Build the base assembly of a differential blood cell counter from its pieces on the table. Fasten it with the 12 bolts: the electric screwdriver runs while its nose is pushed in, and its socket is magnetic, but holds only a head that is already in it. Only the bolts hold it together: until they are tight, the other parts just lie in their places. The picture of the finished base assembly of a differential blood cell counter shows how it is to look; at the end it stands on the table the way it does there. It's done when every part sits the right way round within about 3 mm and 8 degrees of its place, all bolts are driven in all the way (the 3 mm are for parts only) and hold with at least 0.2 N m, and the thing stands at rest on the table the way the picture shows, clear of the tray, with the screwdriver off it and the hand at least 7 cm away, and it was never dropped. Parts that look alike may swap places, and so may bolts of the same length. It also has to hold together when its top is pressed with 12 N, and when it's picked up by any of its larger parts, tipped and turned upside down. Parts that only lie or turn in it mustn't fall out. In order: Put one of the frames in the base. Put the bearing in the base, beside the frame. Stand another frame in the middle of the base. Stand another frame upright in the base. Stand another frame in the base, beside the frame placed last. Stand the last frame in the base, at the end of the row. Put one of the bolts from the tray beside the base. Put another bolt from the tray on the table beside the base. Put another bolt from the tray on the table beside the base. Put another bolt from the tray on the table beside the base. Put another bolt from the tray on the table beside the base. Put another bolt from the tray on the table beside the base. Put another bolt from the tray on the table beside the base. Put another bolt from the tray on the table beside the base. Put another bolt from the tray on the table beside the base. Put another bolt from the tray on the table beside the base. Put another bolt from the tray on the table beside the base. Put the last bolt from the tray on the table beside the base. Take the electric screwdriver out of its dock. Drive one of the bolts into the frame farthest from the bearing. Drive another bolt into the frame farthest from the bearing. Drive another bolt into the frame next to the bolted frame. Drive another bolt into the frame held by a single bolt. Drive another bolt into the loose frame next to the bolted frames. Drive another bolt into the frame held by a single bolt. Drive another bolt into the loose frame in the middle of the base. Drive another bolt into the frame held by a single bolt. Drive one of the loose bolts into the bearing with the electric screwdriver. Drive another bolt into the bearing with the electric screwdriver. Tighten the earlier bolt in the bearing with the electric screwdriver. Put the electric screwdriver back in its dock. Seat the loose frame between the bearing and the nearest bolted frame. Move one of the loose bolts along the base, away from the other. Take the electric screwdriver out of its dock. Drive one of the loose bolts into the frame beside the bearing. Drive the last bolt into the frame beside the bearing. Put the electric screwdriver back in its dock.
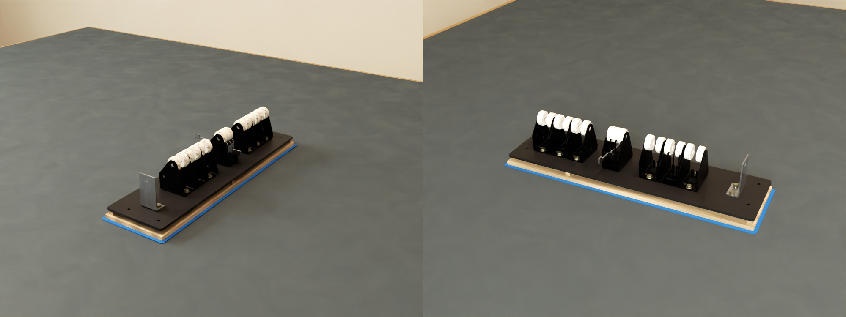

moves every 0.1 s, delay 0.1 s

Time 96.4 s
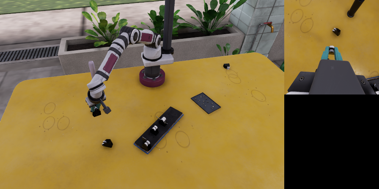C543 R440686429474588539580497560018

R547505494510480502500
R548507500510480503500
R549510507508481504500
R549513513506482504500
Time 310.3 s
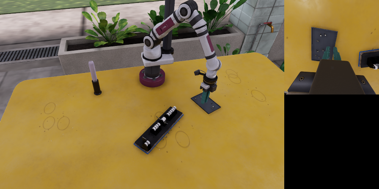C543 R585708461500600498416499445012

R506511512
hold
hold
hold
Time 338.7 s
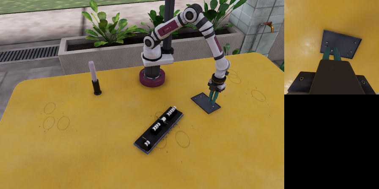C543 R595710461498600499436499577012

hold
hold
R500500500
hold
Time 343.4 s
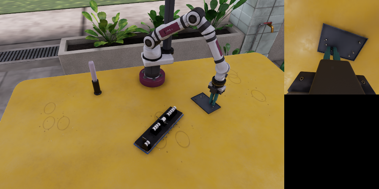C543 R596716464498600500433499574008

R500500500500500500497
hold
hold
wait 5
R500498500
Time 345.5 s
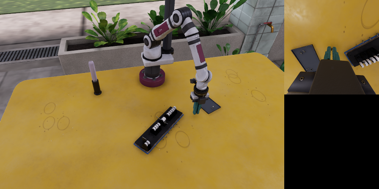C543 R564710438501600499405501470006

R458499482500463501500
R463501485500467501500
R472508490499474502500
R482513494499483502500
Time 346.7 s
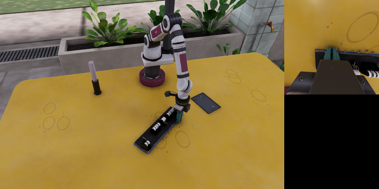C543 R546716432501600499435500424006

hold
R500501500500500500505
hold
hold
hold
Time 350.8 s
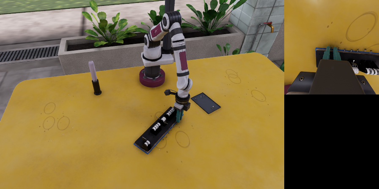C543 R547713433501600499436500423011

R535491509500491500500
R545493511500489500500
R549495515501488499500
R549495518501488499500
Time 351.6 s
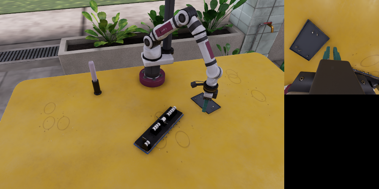C543 R583708447500600499464499407011

R530505522501492499500
R518510514501495498500
R509509507
R503504502500499499500
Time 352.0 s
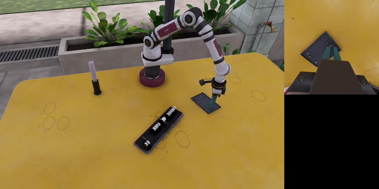C543 R594711455501600500474500404011

hold
hold
hold
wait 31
R499499502501503500500
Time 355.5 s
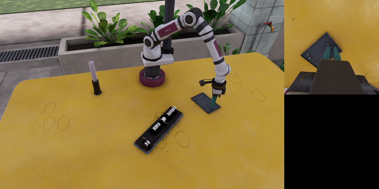C543 R594711455501600500474500403011

R495499506502511500500
R491498511504519501500
R487497516506527502500
R484496519507534502500
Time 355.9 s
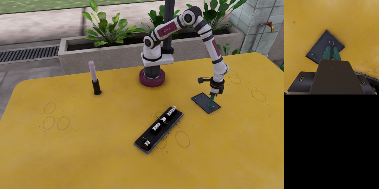C543 R591710459501600504455504411011

R482497519507536503500
R480497519507536504500
R481496519508536506500
R482496518508535507500
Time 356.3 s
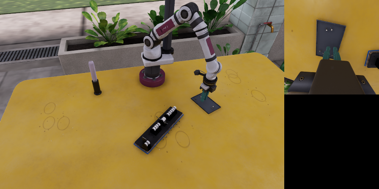C543 R582709468501599515411507454011

R482496518508534507500
R483498516507530507500
R488505511505521506500
R493509507503512504500
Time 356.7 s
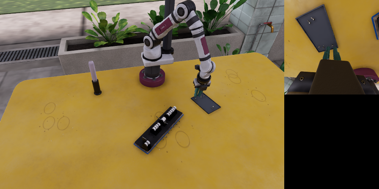C543 R575709474500597524400500497011

R497506504
hold
hold
hold
hold
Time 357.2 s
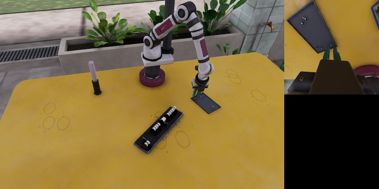C543 R574710475499597525400499501011

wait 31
R501501500
R502501501
R501500502
hold
hold
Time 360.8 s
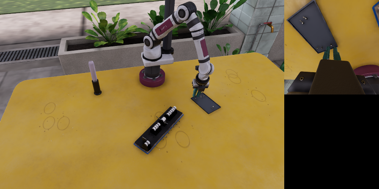C543 R575710476499597525400499501011

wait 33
R501503500500500500503
R501508500
R500511500
R500509499500500500496
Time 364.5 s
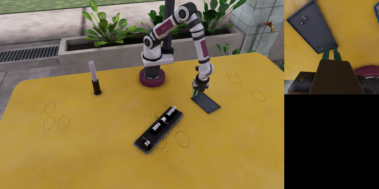C543 R575712476499597525400499501014

R501506499
R501503500
R501503500
hold
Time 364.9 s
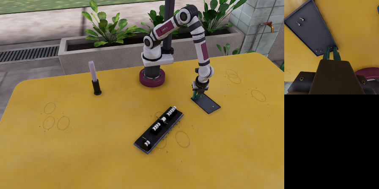C543 R575714476499597525400498501011

R501502499500500499497
hold
hold
hold
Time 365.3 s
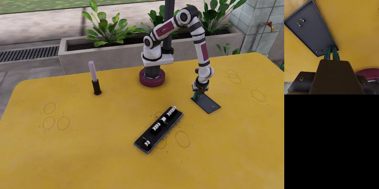C543 R575715475499597526400499501007

R500500500500500500497
hold
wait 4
R500499500
R500494500
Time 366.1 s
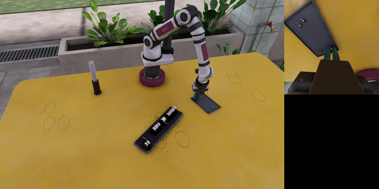C543 R575715475499597525400499501006

R499489497499498500500
R495489486498491499500
R490492474497483499500
R483495462496476499500
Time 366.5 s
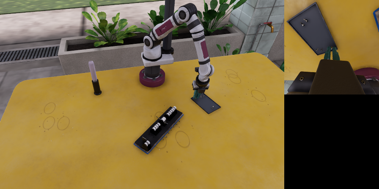C543 R575711473499597524400500495006

R476498455496472500500
R471498454498471501500
R469497456499471502500
R468498458500472503500
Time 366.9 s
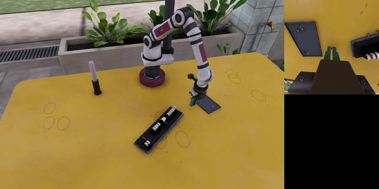C543 R565710455492598519410501457006

R469502462501474504500
R475508472502480503500
R484513484501487502500
R492514493
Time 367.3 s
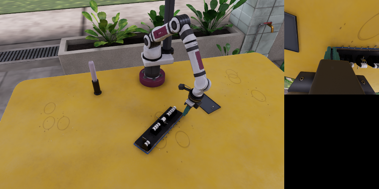C543 R552711439482597517433500426006

R497512499
R498508501
R498504501
R498502500
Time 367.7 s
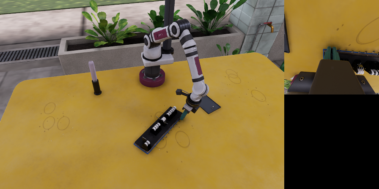C543 R550716438481597515435499424006

hold
hold
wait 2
R499501500500500500505
hold
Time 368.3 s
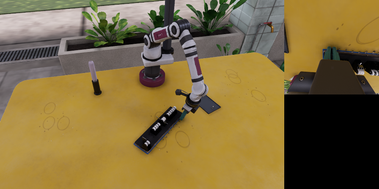C543 R550716438481597515435499424006

hold
R499501499
hold
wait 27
R499499500
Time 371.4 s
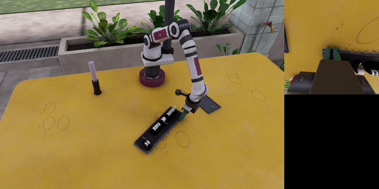C543 R550716438481597515435500424011

R499494499
R506489501500498500500
R519486504500494499500
R532488508499490498500
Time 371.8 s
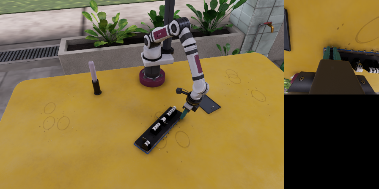C543 R551713438481597515437499422011

R543491512498488497500
R549494516498486496500
R550496519498485496500
R550496522499485496500
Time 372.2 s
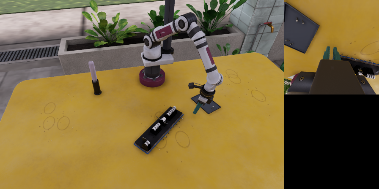C543 R570709444483598508453499412011

R550497524499486495500
R543501523499488496500
R530508517500492497500
R517510510501496497500
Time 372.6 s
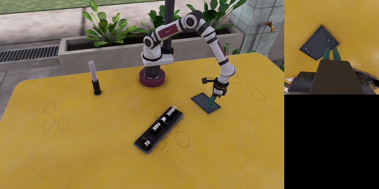C543 R591709455486599503472499404011

R507506504500498498500
R502502501
hold
hold
hold
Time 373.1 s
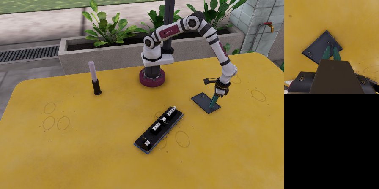C543 R593711456488599503474499403011

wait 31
R500500499
R500500498
hold
hold
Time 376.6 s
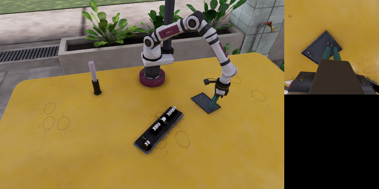C543 R593711455488599503474499403011

R499500500
hold
hold
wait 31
R501504500500501497500
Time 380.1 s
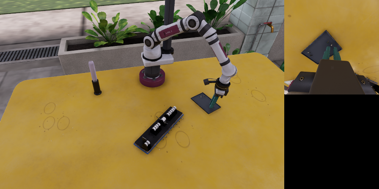C543 R593711455488599503474499403011

R501510500499501493500
R501510500498500492500
R501507500498500493500
R501505500499501495500
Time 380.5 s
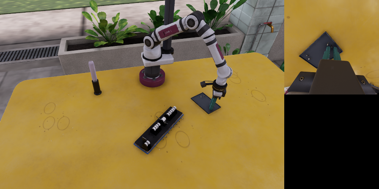C543 R593714455497600501473500404011

R501503500
R501502500499500499500
hold
R501501500500500499500
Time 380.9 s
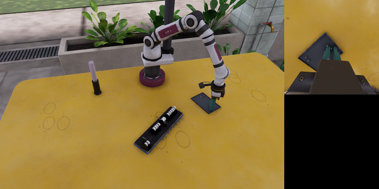C543 R594716455501600500472500404011

R500501500500500499497
R500501500
hold
hold
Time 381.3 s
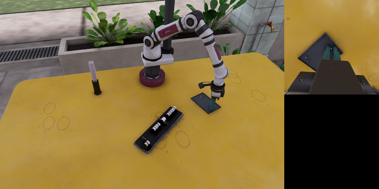C543 R594716455502600499472500404007

R500501500501500500497
hold
hold
hold
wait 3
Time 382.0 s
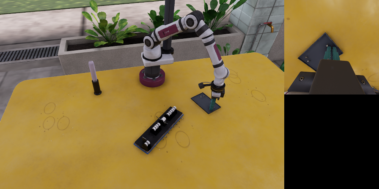C543 R594716455502600500472501404006

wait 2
R500498501
R500492501
R498488499500506500500
R495488496500516501500
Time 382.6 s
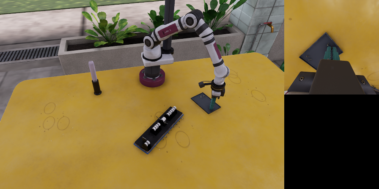C543 R593713455502600500469501405006

R491492494500527501500
R487496493500536500500
R485498492500540500500
R484499492500541500500
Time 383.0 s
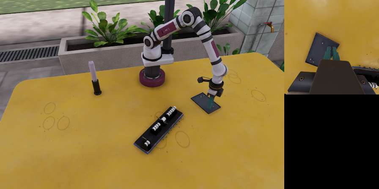C543 R589710452501600499432500426006

R485499492500541500500
R485499493500542500500
R485499494500542501500
R485499493500541501500
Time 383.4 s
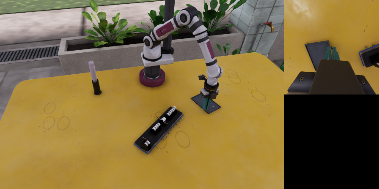C543 R582710449501600499402500481006

R484499493500541500500
R484499493500542500500
R484500493500542500500
R483500495500541501500
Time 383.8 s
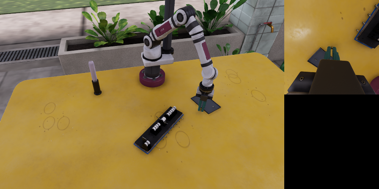C543 R575710445500600500410500543006

R483500496500541501500
R484500495500541500500
R484500495500541500500
R485499496500542501500
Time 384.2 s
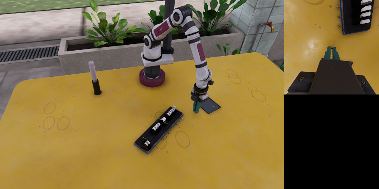C543 R567710443499600501459499591006

R485499496500542501500
R485500497500541500500
R484500498500541500500
R484501497500541501500
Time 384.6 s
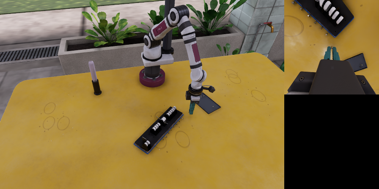C543 R561709442500600501514499599006

R485504497500538501500
R488508498499532500500
R492511499499521500500
R496512500500509501500
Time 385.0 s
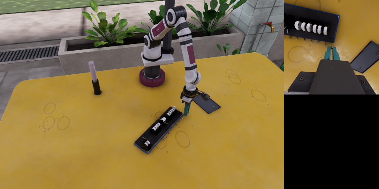C543 R555712441500600501562499578006

R498510501
R498507502500500500500
R498505502
R499503500
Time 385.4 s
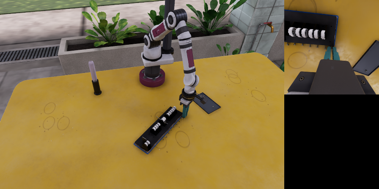C543 R554716442500600502566499576006

hold
R500501500
hold
R500501500
R500501500500500500505
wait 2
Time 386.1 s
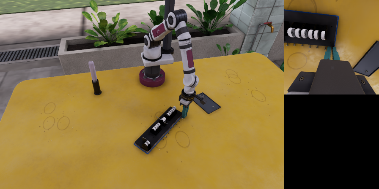C543 R553716442500600501565499576006

hold
hold
hold
hold
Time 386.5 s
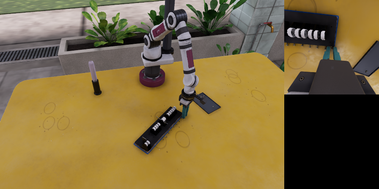C543 R553716442500600501565499576011

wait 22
R500496499
R500490499
R511487501500499500500
R525488504500498500500
R538491507500497500500
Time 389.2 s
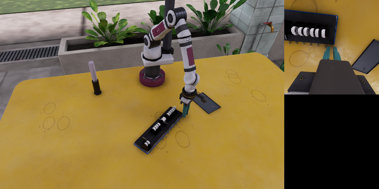C543 R557712442499600501565499576011

R548493511500497500500
R552494515500497500500
R553495518501496499500
R551496522501496499500
